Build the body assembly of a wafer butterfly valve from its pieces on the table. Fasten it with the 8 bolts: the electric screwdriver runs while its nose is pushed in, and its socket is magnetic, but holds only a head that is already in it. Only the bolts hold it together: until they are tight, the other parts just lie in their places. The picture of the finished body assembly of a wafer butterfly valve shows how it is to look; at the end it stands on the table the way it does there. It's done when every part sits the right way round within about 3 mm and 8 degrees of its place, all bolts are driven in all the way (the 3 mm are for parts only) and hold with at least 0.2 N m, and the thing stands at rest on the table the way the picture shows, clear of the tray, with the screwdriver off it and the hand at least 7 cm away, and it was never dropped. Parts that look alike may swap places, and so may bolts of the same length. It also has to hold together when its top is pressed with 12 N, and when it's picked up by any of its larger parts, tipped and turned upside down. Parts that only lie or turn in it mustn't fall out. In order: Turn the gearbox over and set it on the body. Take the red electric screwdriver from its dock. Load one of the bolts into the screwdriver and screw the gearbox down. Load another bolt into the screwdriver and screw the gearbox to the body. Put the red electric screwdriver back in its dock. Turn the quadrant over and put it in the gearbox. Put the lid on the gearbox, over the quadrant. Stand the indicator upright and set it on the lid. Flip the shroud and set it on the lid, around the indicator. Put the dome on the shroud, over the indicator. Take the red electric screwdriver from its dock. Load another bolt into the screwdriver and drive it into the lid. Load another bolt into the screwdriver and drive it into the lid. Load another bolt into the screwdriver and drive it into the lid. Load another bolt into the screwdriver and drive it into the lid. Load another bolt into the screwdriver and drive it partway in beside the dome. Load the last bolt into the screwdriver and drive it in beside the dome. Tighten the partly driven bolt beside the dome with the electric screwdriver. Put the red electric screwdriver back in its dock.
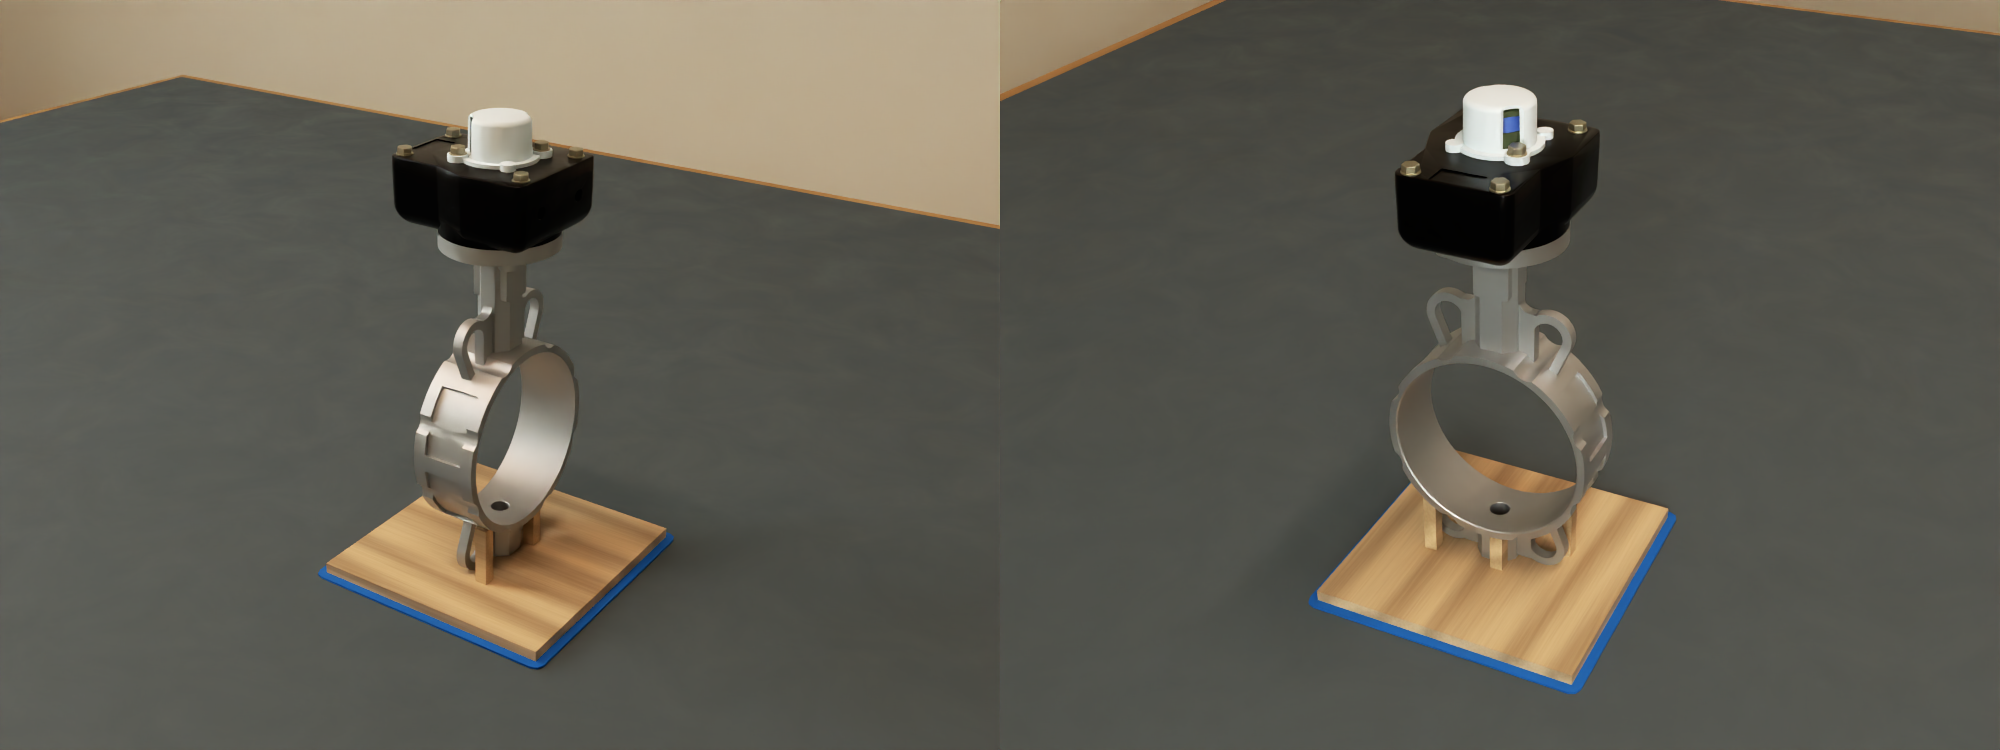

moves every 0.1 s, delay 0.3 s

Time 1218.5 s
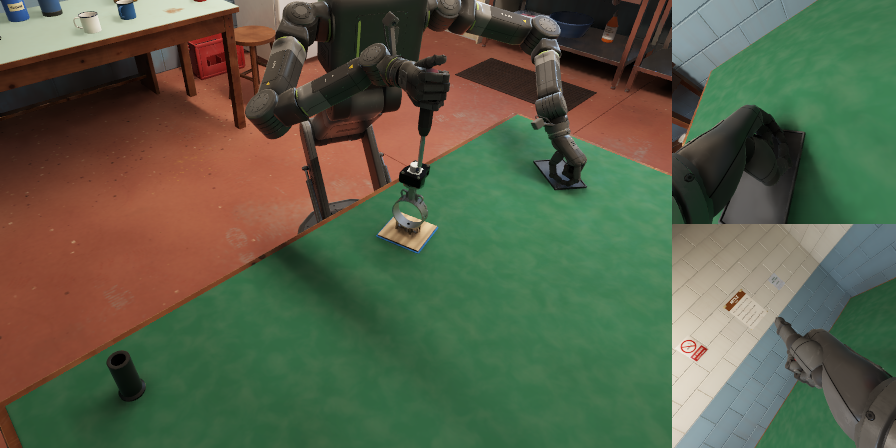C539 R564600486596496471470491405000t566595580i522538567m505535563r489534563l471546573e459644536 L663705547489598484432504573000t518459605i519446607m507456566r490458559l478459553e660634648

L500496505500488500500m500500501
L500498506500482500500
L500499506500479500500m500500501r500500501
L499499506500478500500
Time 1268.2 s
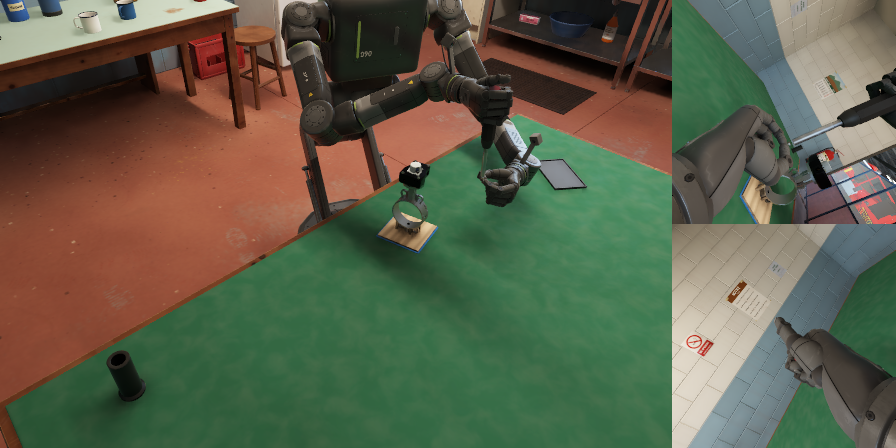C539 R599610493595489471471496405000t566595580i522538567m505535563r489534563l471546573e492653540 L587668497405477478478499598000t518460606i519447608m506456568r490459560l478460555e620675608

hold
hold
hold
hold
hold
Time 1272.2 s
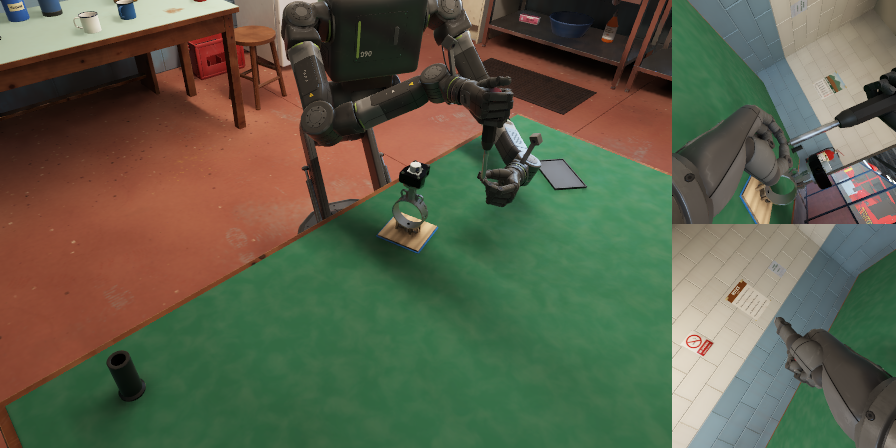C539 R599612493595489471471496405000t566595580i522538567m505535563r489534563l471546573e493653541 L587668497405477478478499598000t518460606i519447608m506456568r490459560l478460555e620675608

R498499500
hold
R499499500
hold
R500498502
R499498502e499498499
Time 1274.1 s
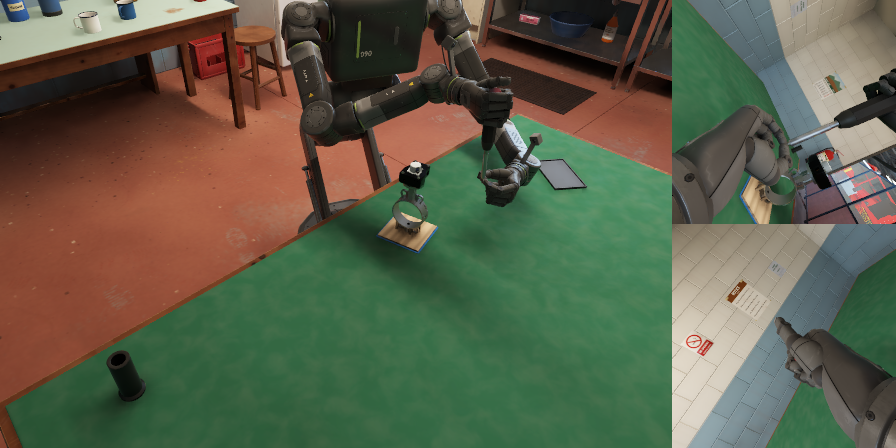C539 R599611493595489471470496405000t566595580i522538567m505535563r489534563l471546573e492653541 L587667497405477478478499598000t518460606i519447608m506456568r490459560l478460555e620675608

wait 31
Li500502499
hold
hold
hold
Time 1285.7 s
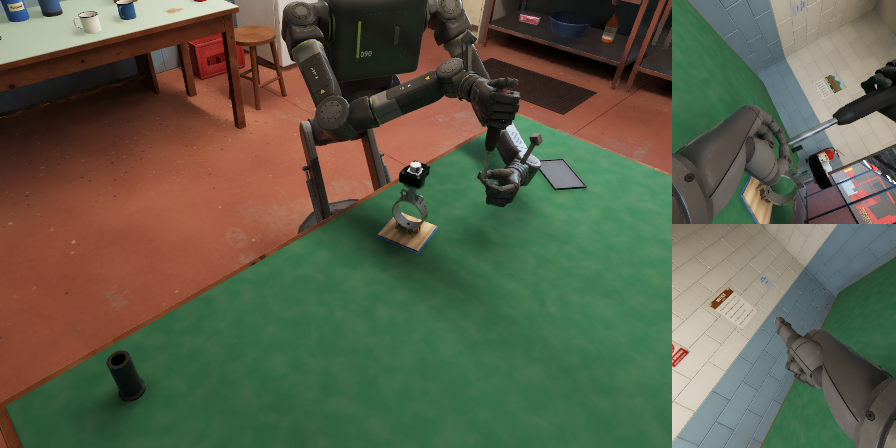C539 R603613490590497456455495411000t566595580i522538567m505535562r489534563l471546573e502650542 L587668497405477478478499598000t518460606i519447608m506456568r490459560l478460555e620675608

R499500500
hold
R499500501
hold
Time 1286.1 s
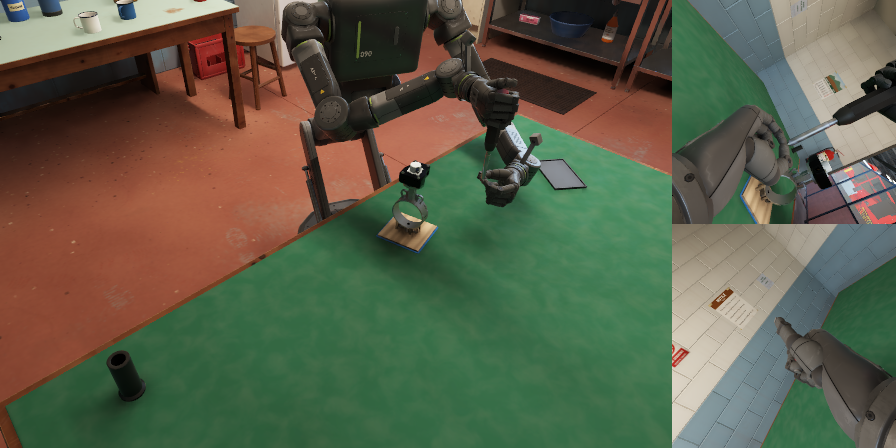C539 R602613490590497456455495411000t566595580i522538567m505535562r489534563l471546573e501651542 L587668497405477478478499598000t518460606i519447608m506456568r490459560l478460555e620675608

R499499501
R499497501
R499495501e499496497
R498493501
R498491500
hold
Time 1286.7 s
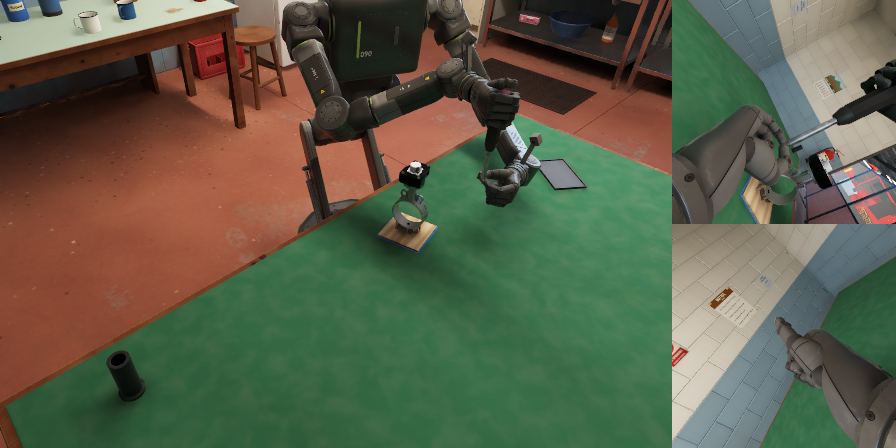C539 R603613490590497456455495411000t566595580i522538567m505535562r489534563l471546573e502651542 L587668497405477478478499598000t518460606i519447608m506456568r490459560l478460555e620675608

hold
hold
hold
hold
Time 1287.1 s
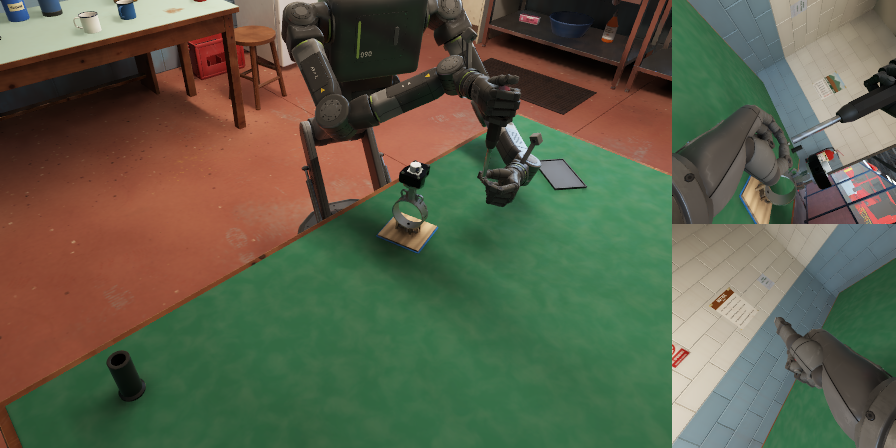C539 R602611489590497456455495411000t566595580i522538567m505535562r489534563l471546573e502649541 L587667497405477478478499598000t518460606i519447608m506456568r490459560l478460555e620675608

hold
hold
hold
hold
R499498501
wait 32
R498495501
R498487502
R495478504500498501500
R491469508499495501500e491486491
R486465511499493501500
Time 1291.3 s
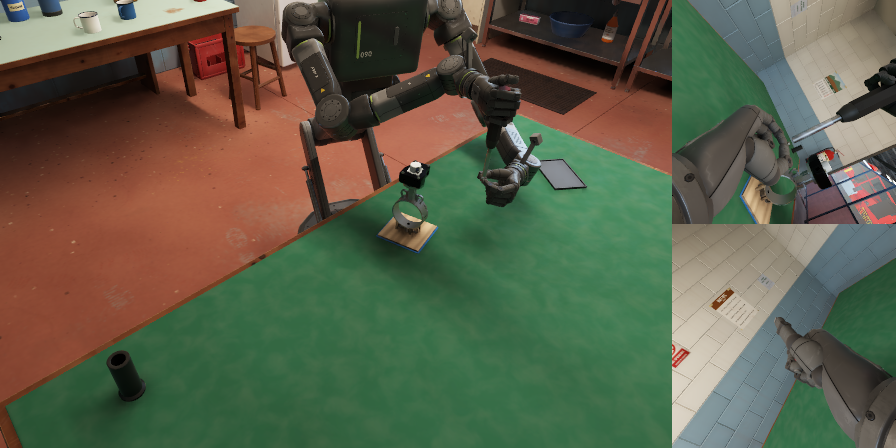C539 R603611489590497456455495411000t566595580i522538567m505535562r489534563l471546573e502649541 L587668497405477478478499598000t518460606i519447608m506456568r490459560l478460555e620675608

R483464513499492501500e483484488
R483469513499493501500
R485472511499494501500
R489478509499495501500e489489493
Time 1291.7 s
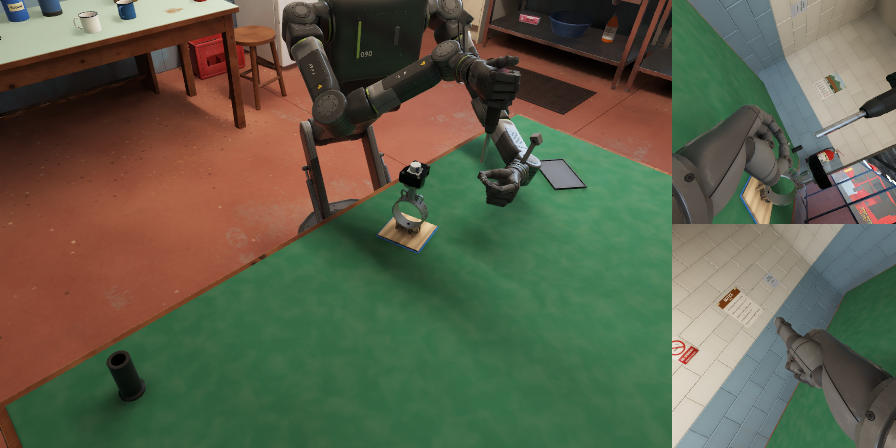C539 R600600492592497461461494408000t566595580i522538567m505535562r489534563l471546573e499644538 L587667497405477478478499598000t518460606i519447608m506456568r490459560l478460555e620675608

R493484506
R495490504499498500500
R497494503
R497495503
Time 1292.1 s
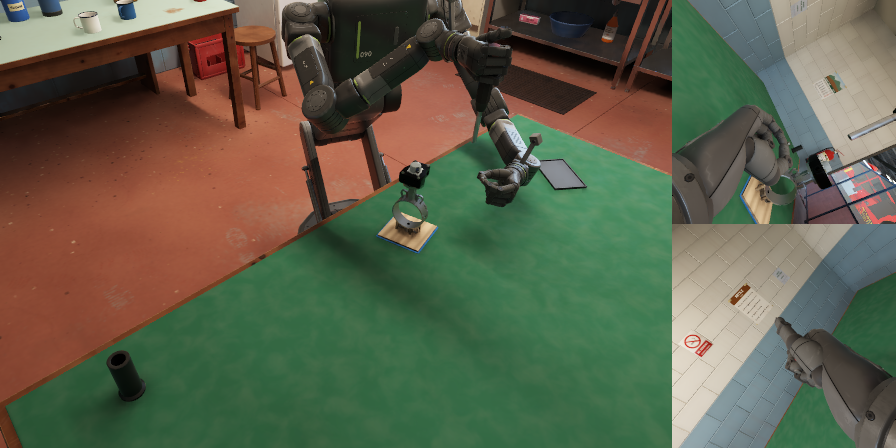C539 R594590497595497469469493405000t566595580i522538567m505535562r489534563l471546573e494640535 L587668497405477478478499598000t518460606i519447608m506456568r490459560l478460555e620675608

hold
hold
hold
hold
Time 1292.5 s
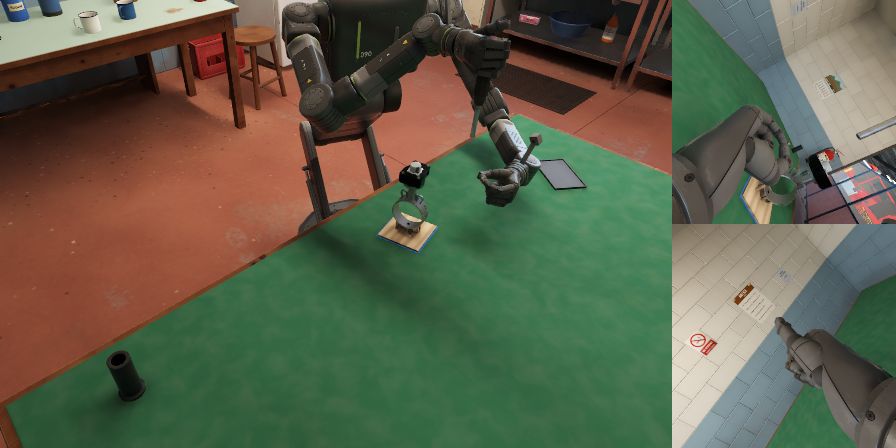C539 R593587498596496471470492405000t566595580i522538567m505535562r489534563l471546573e493639534 L587668497405477478478499598000t518460606i519447608m506456568r490459560l478460555e620675608

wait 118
R499499501
R502503500500497501500
R507508500501494501500
R510513499501490500500e493504500
R512517499501487500500
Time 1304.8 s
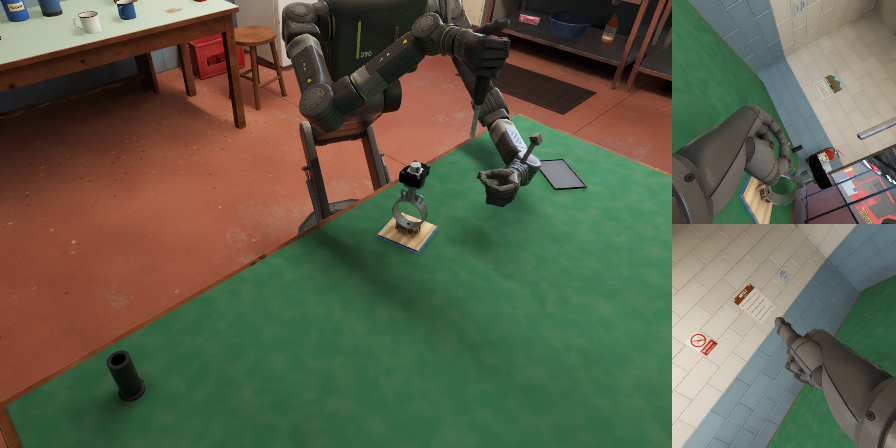C539 R593587498596496471471492405000t566595580i522538567m505535562r489534563l471546573e493639534 L587668497405477478478499598000t518460606i519447608m506456568r490459560l478460555e620675608

R512520499501484500500
R511520500501483500500e486504499
R509521501500484499500e485502499
R507523501500486500500
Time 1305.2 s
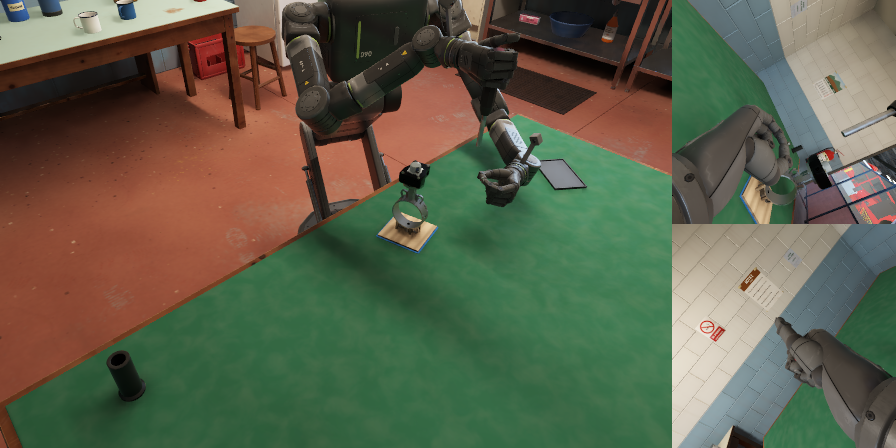C539 R598593498598497483483493402000t566595580i522538567m505535562r489534563l471546573e491641535 L587668497405477478478499598000t518460606i519447608m506456568r490459560l478460555e620675608

R504524501501491500500m500503496
R501522501501495500500
R500516501
R499509501499500501500
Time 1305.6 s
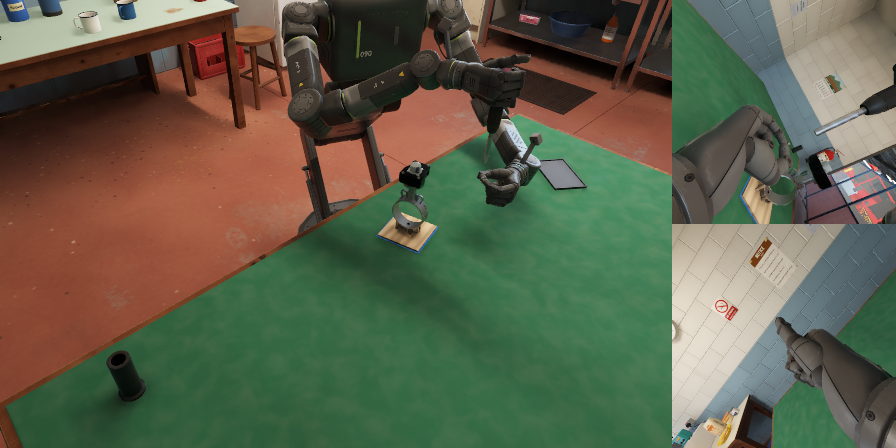C539 R603603499600495506506494400000t566595580i522538567m505535562r489534563l471546573e486643535 L587668496405477478478499598000t518460606i519447608m506456568r490459560l478460555e620674608

R499505501499500501500
R499503501
hold
hold
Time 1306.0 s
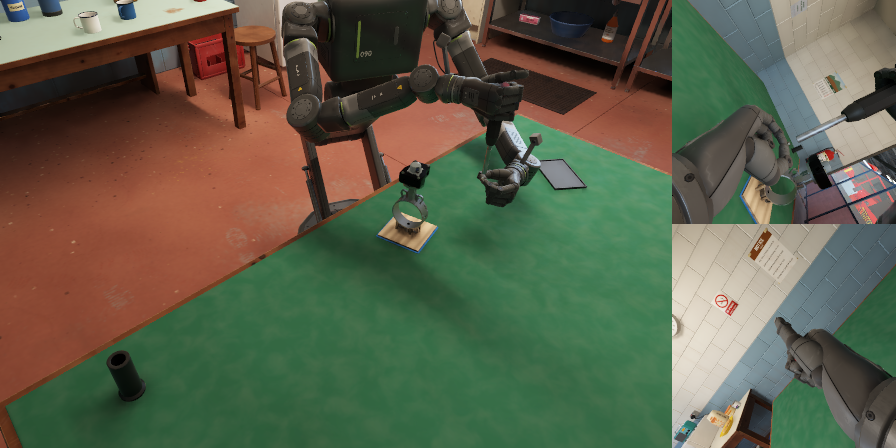C539 R603610499600495509508494401000t566595580i522538567m505535562r489534563l471546573e484647536 L587668497405477478478499598000t518460606i519447608m506456568r490459560l478460555e620675608

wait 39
R499499501
hold
R499501501
R499502501
R499503501
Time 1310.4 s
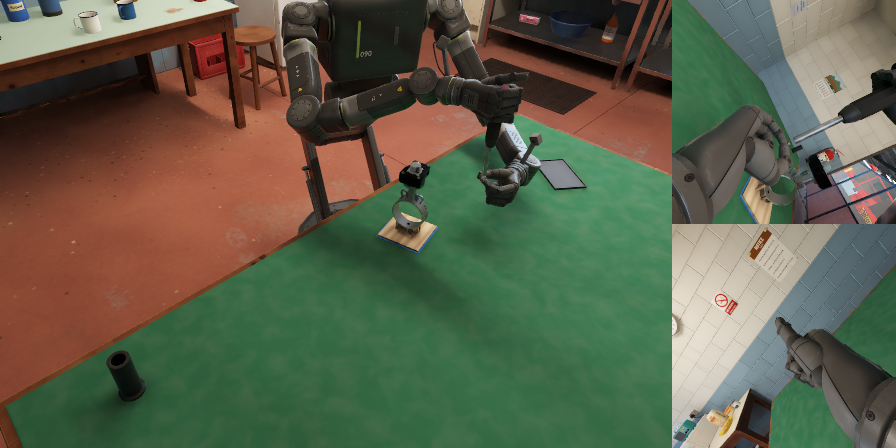C539 R603611499599495509509494401000t566595580i522538567m505535562r489534563l471546573e484648536 L587668497405477478478499598000t518460606i519447608m506456568r490459560l478460555e620675608

R499502501
hold
hold
hold
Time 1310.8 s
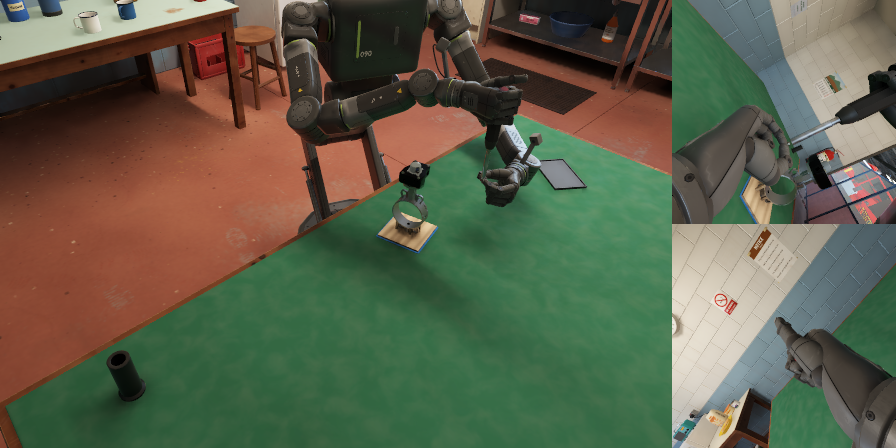C539 R603612499599495509509494401000t566595580i522538567m505535562r489534563l471546573e484649537 L587668497405477478478499598000t518460606i519447608m506456568r490459560l478460555e620675608

R499499502
hold
R498499501
hold
R499498500
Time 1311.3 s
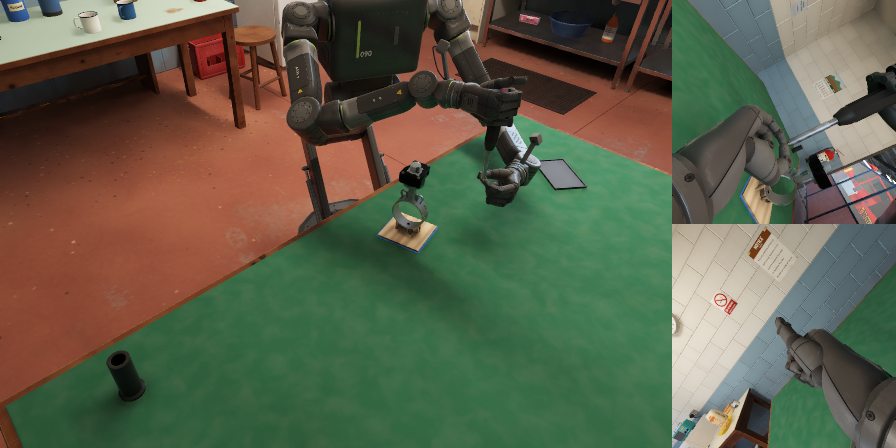C539 R603613499599495509509494401000t566595580i522538567m505535562r489534563l471546573e484649537 L587668497405477478478499598000t518460606i519447608m506456568r490459560l478460555e620675608

Re499497498
R500499501
hold
R499499502
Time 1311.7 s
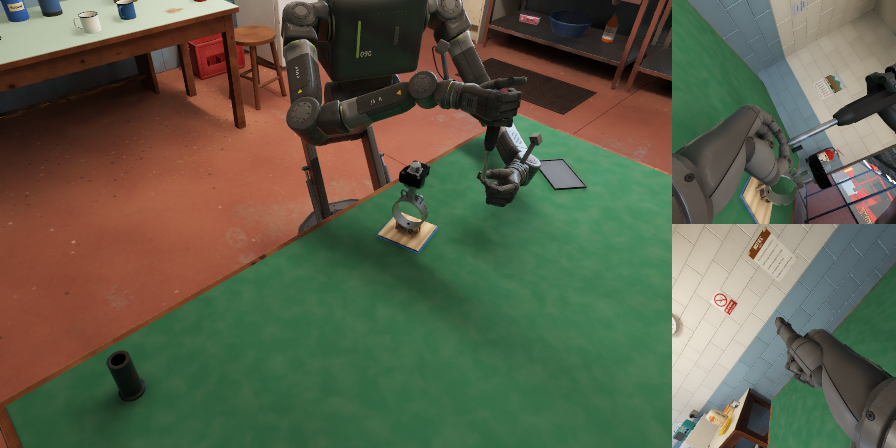C539 R603613499599495509509494401000t566595580i522538566m505535562r489534562l471546573e484649537 L587668497405477478478499598000t518460606i519447608m506456568r490459560l478460555e620675608

R498499502
R498500501
hold
hold
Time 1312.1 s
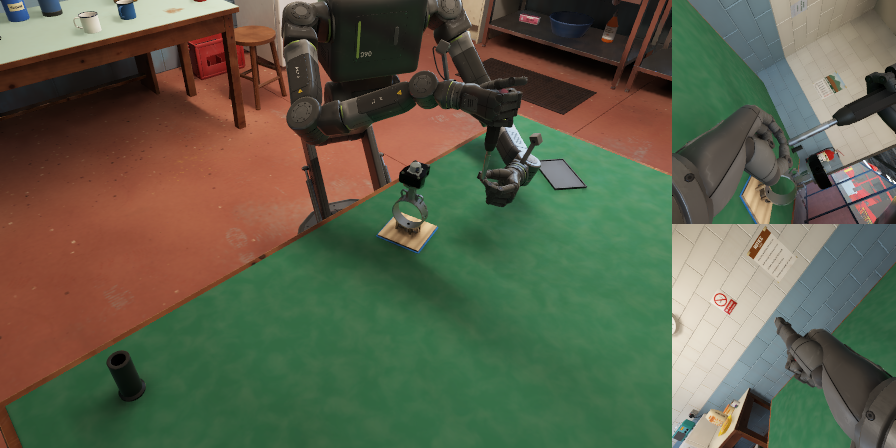C539 R603613499599495509509494401000t566595580i522538566m505535562r489534562l471546573e484649537 L587668496405477478478499598000t518460606i519447608m506456568r490459560l478460555e620675608

R499497501
R499496501
R499493501
R499491501
R499491501
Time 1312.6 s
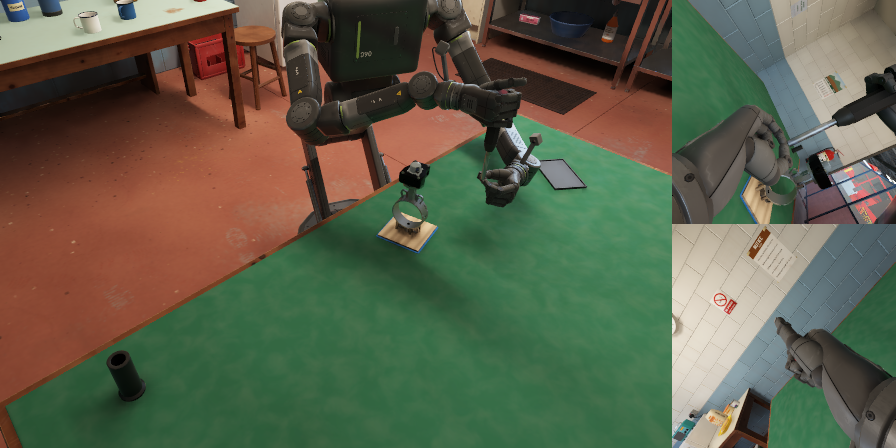C539 R603613499599495509509494401000t566595580i522538566m505535562r489534562l471546573e484649537 L587668497405477478478499598000t518460606i519447608m506456568r490459560l478460555e620675608

hold
hold
hold
hold
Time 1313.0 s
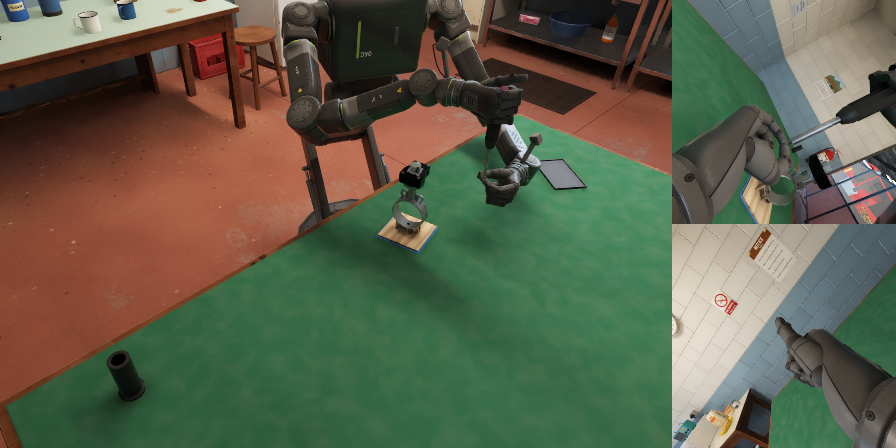C539 R603611499599495509509494401000t566595580i522538566m505535562r489534562l471546573e484648537 L587667496405477478478499598000t518460606i519447608m506456568r490459560l478460555e620675608

hold
hold
hold
hold
hold
hold
hold
hold
hold
hold
Lt500499500
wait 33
Li500501500
Lt500501500i500499500
hold
Lt500503500i500497500r500500501
Lt500506500i499493500m500500502r500500502l500500502
Lt500506500i499494500m500501504
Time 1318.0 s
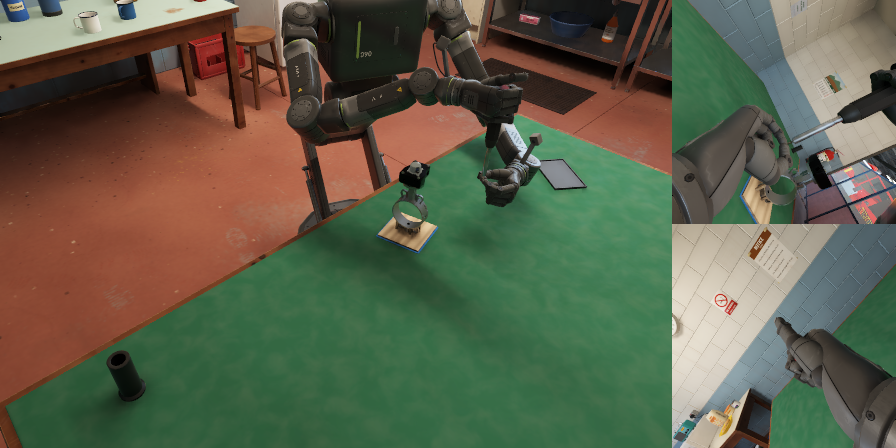C539 R603611499599495509509494401000t566595580i522538566m505535562r489534562l471546573e484648536 L587668497405477478478499598000t518459606i519447608m506456568r490459560l478460555e620675608

Lm500500505r500500502
Lm500501503r500500502l500500502
R499492501e499493497 Lm500500502r500500502
R499485501 Lr500500502
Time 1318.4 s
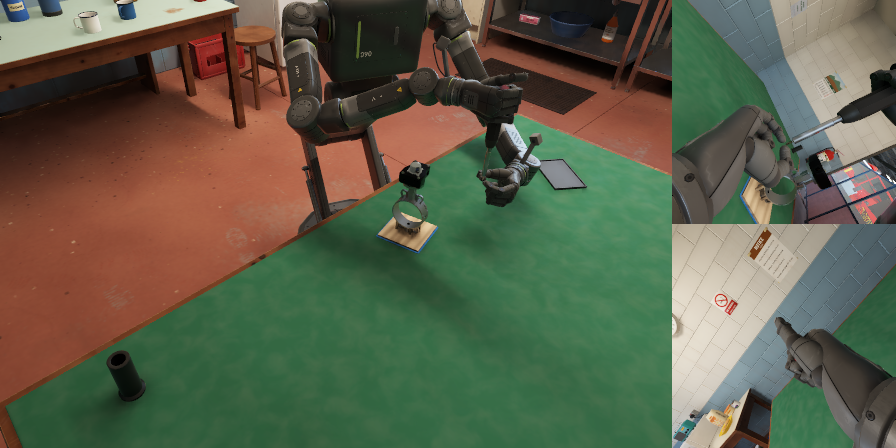C539 R603611499599495509509494401000t566595580i522538566m505535562r489534562l471546573e484648536 L587668497405477478478499598001t518464606i518441608m506456570r490459562l478460556e620675608

R496473501500501501500e499481492 Lm500499501r500501502l501501502
R491466501499503501500e497478491
R479464500499506501500
R465471500499509501500
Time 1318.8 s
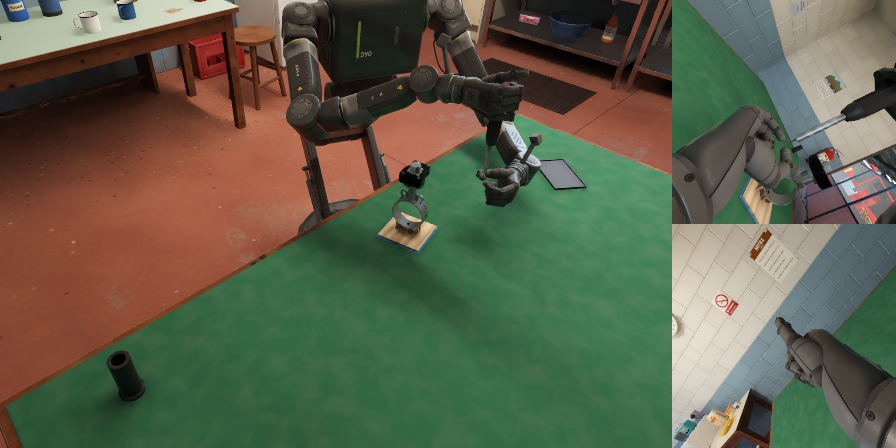C539 R603608498599495509509494401000t566595580i522538566m505535562r489534562l471546573e484646536 L587668496405477478478499598003t518466606i518439608m506457573r490459564l478460558e620675608

R456481499499512501500e475500499
R453489499499513500500e473505501
R453495499499513500500
R454498498499513501500e473508504
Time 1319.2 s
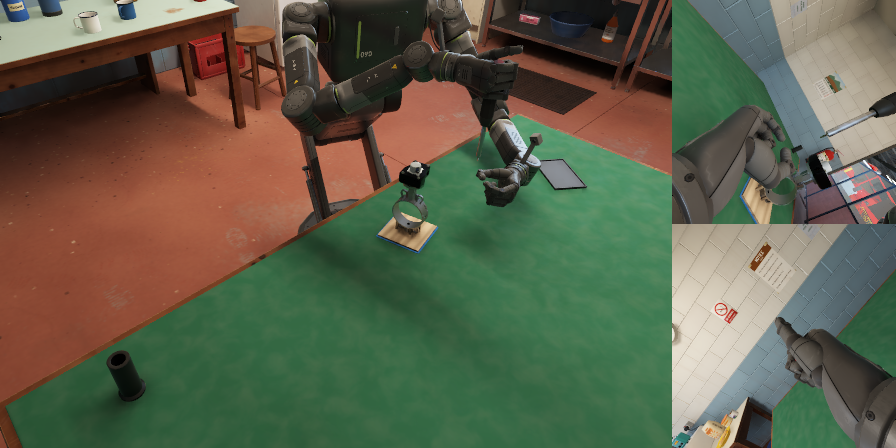C539 R598597498600496503503494400000t566595580i522538566m505535562r489534562l471546573e481640533 L587668497405477478478499598004t518466606i518439608m506456574r490460566l479461560e620675608

R457500499499512501500e474506504
R460501499499511501500
R467506500499508501500e477507506
R474509500499505501500
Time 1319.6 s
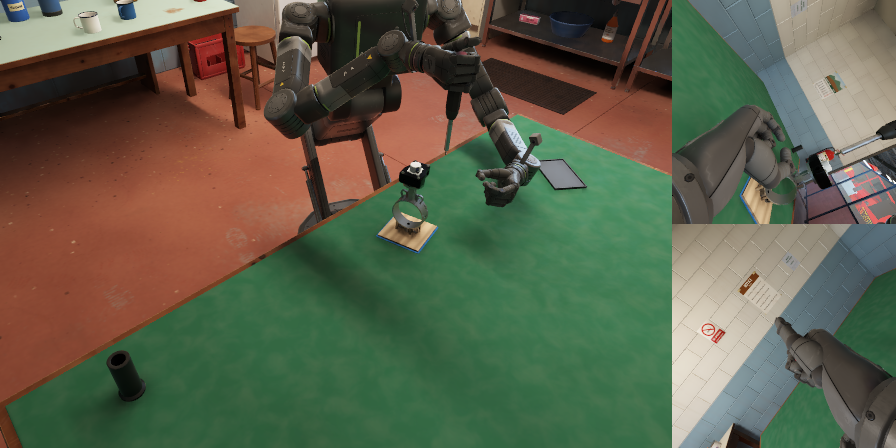C539 R579594496599496485485493401000t566595580i522538566m505535562r489534562l471546573e470643534 L587668497405477478478499598004t518466606i518439608m506456574r490460566l479461560e620675608

R484511501500503501500
R494510501500501500500
R499507501
R500505501e498502502
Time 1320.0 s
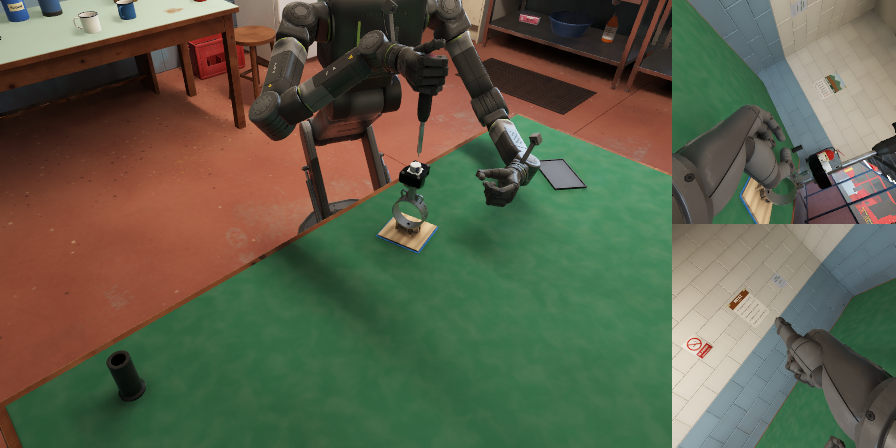C539 R564595495596496472472491404000t566595580i522538566m505535562r489534562l471546573e460646536 L587668496405477478478499598004t518466606i518439608m506456574r490460566l479461560e620675608

R500502501
hold
hold
hold
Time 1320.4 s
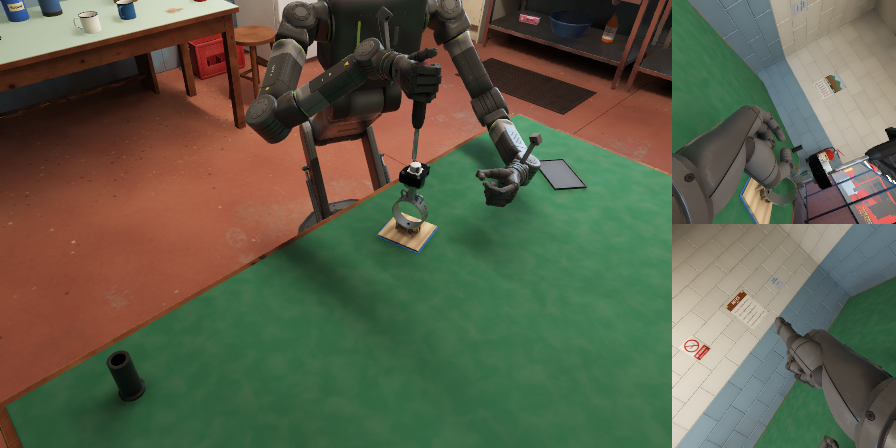C539 R561599495595496471470491405000t566595580i522538566m505535562r489534562l471546573e458648538 L587668496405477478478499598004t518466606i518439608m506456574r490460566l479461560e620675608

hold
hold
hold
hold
hold
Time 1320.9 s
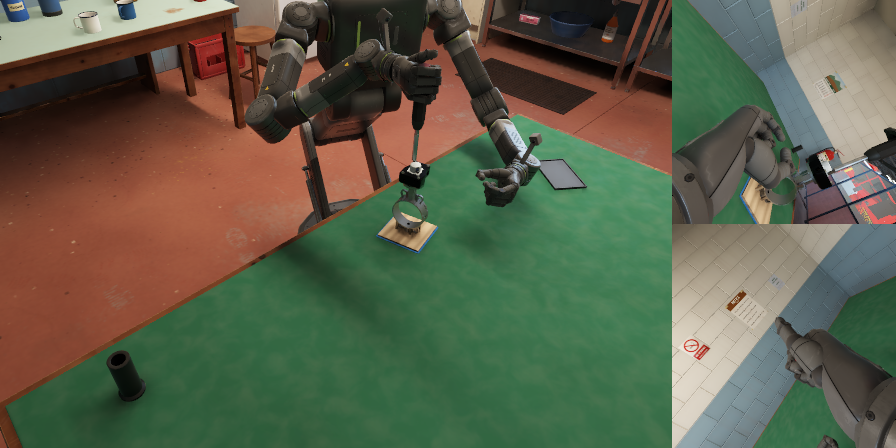C539 R561600495596496471470491405000t566595580i522538566m505535562r489534562l471546573e458648538 L587668496405477478478499598004t518466606i518439608m506456574r490460566l479461560e620675608

hold
hold
hold
hold
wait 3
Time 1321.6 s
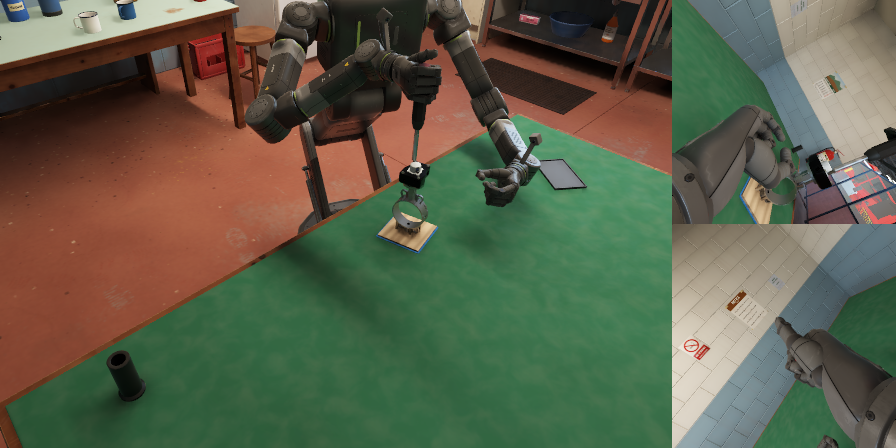C539 R561600495596496471470491405000t566595580i522538566m505535562r489534562l471546573e458648538 L587668496405477478478499598004t518466606i518439608m506456574r490460566l479461560e620675608

hold
hold
hold
hold
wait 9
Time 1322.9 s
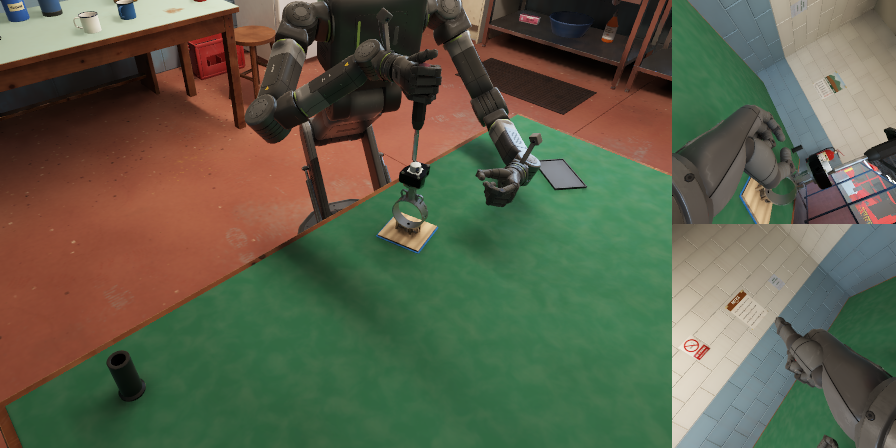C539 R561600495596496471470491405000t566595580i522538566m505535562r489534562l471546573e458648538 L587668496405477478478499598004t518466606i518439608m506456574r490460566l479461560e620675608

hold
hold
hold
hold
hold
